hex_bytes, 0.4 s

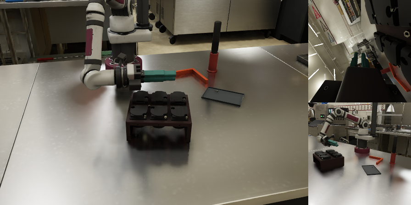R 57 369 792, 99 1 12, -7 87 49, 10. Camera 531, 0 51 86, 100 -1 0

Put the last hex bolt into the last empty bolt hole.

6AC8D997A6654D8382DF5
